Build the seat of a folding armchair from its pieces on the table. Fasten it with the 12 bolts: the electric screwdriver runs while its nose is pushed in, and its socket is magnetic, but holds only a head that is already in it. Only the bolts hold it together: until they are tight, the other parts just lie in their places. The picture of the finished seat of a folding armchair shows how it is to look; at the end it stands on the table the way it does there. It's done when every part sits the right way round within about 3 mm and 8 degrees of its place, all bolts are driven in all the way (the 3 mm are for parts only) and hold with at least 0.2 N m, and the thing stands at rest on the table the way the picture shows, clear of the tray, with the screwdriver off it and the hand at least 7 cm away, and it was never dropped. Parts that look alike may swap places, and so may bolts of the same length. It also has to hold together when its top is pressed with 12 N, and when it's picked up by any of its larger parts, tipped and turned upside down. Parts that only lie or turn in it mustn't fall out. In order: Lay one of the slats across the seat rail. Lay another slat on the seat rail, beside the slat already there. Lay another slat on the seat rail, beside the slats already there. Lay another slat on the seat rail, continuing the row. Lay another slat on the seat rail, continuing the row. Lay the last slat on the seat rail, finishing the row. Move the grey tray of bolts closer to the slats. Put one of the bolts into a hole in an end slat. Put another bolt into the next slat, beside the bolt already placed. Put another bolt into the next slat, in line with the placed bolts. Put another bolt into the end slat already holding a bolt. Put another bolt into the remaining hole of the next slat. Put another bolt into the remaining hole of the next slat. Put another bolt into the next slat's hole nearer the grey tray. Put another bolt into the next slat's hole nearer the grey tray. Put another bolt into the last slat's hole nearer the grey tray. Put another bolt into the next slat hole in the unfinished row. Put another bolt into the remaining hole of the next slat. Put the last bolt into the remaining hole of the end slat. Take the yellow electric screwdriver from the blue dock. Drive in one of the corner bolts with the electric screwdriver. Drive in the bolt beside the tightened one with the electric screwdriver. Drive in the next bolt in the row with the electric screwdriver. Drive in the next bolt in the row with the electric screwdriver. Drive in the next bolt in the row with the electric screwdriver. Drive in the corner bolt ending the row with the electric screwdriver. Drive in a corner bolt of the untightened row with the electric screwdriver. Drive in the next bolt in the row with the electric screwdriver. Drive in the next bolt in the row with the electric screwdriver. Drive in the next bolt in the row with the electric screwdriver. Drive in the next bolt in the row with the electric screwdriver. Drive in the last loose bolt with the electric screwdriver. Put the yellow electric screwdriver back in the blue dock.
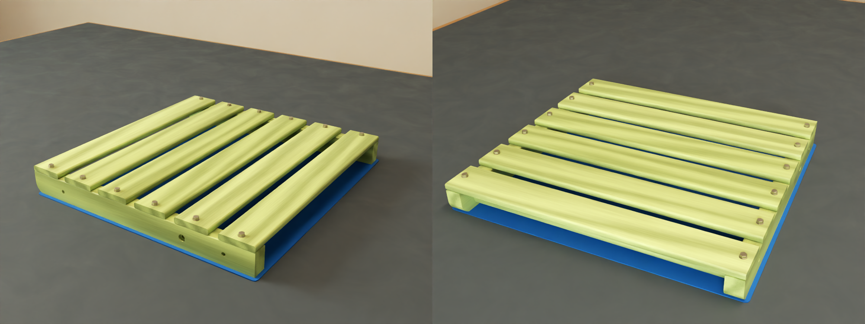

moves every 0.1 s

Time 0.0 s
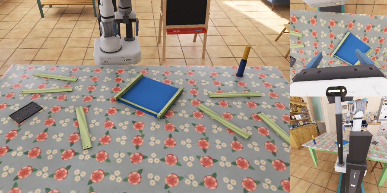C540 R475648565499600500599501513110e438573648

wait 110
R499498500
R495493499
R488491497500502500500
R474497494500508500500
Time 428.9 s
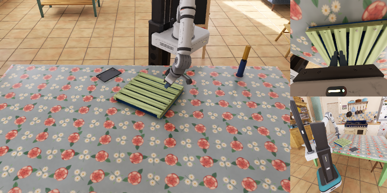C540 R534707519471591530444509418006e557584563

R527505479493497508500
R520505483495498506500
R515506488496498504500
R510507492
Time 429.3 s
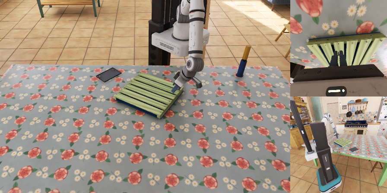C540 R542709513463590523446499416006e565586561

R507506495
R504505497500499500500
R503505498
R501504499
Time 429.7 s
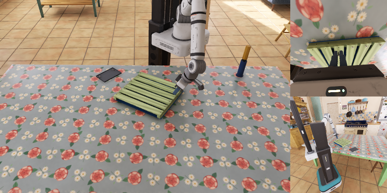C540 R544711512462590523447499415006e567588559

R500503499
R500502499
R500502500
hold
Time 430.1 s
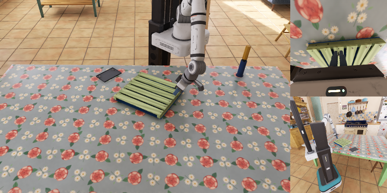C540 R544712511462590523447499415006e567589559

hold
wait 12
R499502499
R499505499
R498506499
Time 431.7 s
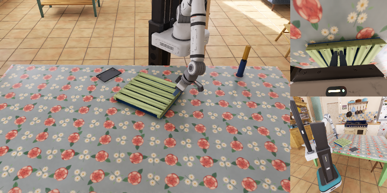C540 R543713511462590523447499415006e567589558

R499506500
R499505500
R499504500
R499503500
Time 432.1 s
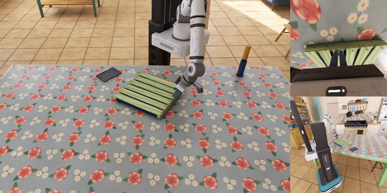C540 R543715511462590523447499415006e567591557

R500502500
R500502500
R500502500
R500502501
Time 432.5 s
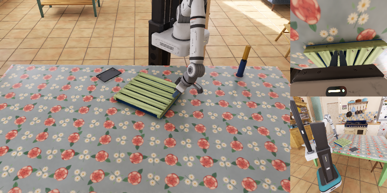C540 R543716511462590523447499415006e567591557

R500500500
hold
hold
hold
hold
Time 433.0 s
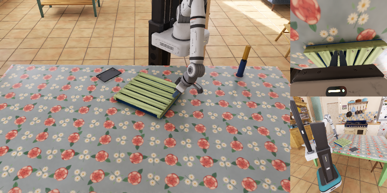C540 R543716511462590523447499415006e567591557

hold
hold
R500500501
hold
R499501501
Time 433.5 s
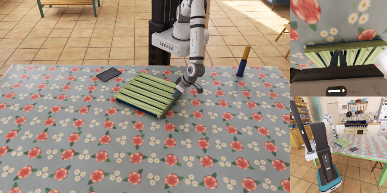C540 R543716511462590523447499415006e567591557

R498501500
hold
R499501499
R501501499
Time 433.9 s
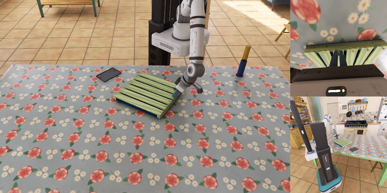C540 R543716511463590523447500415006e566591557

hold
R501502500
R500502501500500500500
R499502500
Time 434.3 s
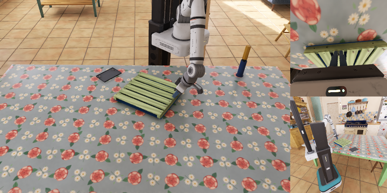C540 R543717511462590523447499415006e567592557

hold
hold
R499500500
hold
hold
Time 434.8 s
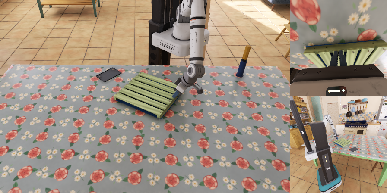C540 R543717511463590523447500415006e566592557

hold
hold
hold
hold
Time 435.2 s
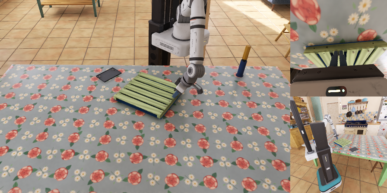C540 R543717511463590523447500415006e566592557

hold
hold
hold
hold
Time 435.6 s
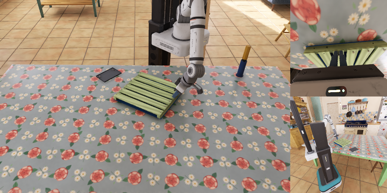C540 R543717511463590523447500415006e566592557

hold
hold
hold
hold
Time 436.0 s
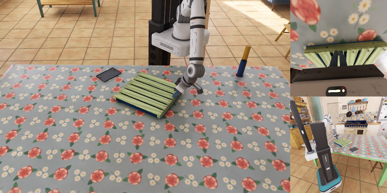C540 R543717511463590523447500415006e566592557

hold
hold
hold
hold
hold
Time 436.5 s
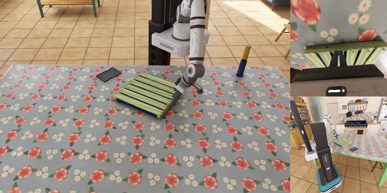C540 R543717511463590523447500415006e566592557

hold
hold
R500501500
R500502500500500501514
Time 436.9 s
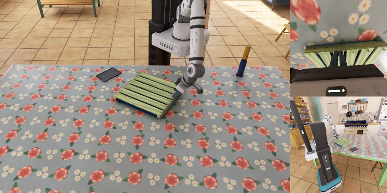C540 R543717511463590523447500415006e567592557

R500502501500500500506
R500500500500500500500
hold
R500497500
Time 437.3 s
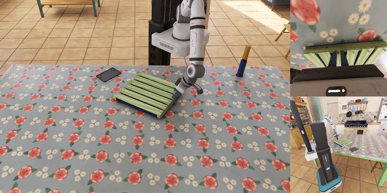C540 R543717511462590523447499415012e567592556

R500492500
R500485501
R499477502500499498500
R492472508501500496500
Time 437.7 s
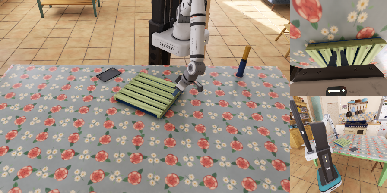C540 R543712512463590523448500415012e566588559

R479470518504502493500
R467475527506503490500
R461481531507504488500
R459487534507505487500
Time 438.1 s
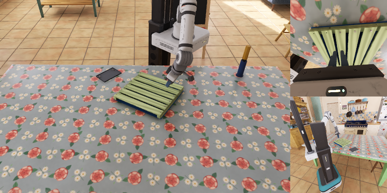C540 R531702521475592530445512417012e556580566

R460491535506506486500
R460494535505506484500
R461495535503506483500
R462497534501506482500
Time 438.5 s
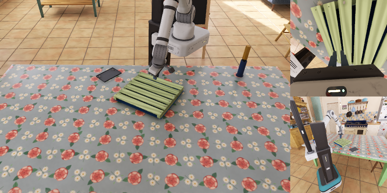C540 R515699535498593538444530423012e541578573

R463499534499506482500
R462500534497506482500
R462501534495506482500
R461501534493507482500
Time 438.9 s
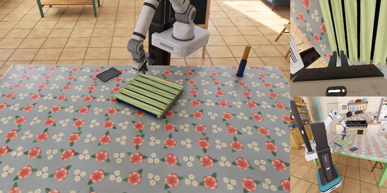C540 R500699549525591534447542427012e524579581

R462503532490507483500
R462504532488507484500
R462504532486507486500
R462504533485507487500
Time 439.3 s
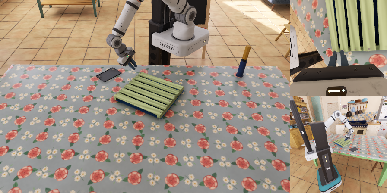C540 R484700562548586516449542425012e507583593

R463505534483507489500
R463507534482508491500
R463507533481508493500
R463509532480507495500
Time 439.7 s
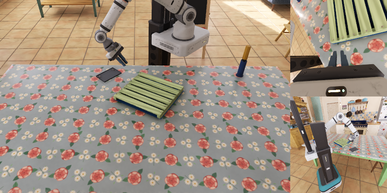C540 R471702574560580493447533422012e493589608

R462511532480507497500
R464514532481507498500
R465516531482507500500
R470518526484506501500
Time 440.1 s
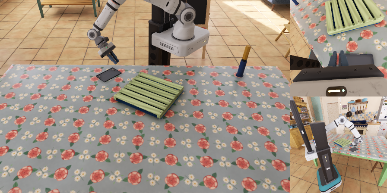C540 R454708588561570463440511421012e481600623

R477519520488504501500
R485519513491503501500
R491517507494502501500
R496514504496501500500
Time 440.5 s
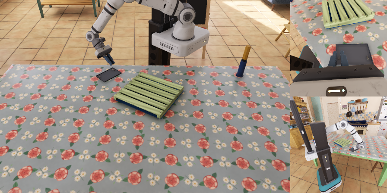C540 R447714594559565451436500423012e476610630

R498511502
R499508500
R500505500
R501504500
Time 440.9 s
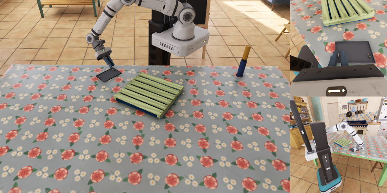C540 R446719594559563450436499423012e474613631

R501503500500500499500
R501503499
R501503499500501499500
R500502499
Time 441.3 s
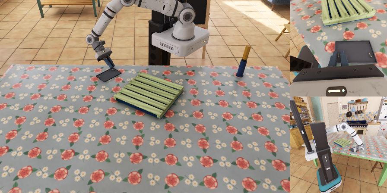C540 R446720594559563449436499424012e474614631

R500502499500501499500
hold
R501501500
hold
